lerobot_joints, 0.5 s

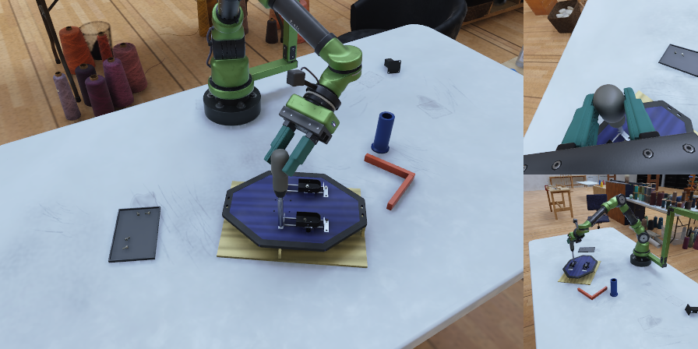R joints 24 30 38 94 -103 90 -92, 496 -139 226, 24 -77 -59, -96 -28 -3, 34. Camera 1015 -469 768, -64 36 -68, 49 87 -1
{"j1.pos": 24.0, "j2.pos": 30.4, "j3.pos": 37.6, "j4.pos": 93.6, "j5.pos": -103.3, "j6.pos": 89.6, "j7.pos": -91.8, "grip.pos": 37}

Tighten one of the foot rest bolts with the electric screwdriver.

{"j1.pos": 24.1, "j2.pos": 30.7, "j3.pos": 37.5, "j4.pos": 93.2, "j5.pos": -103.1, "j6.pos": 89.5, "j7.pos": -92.2, "grip.pos": 26}
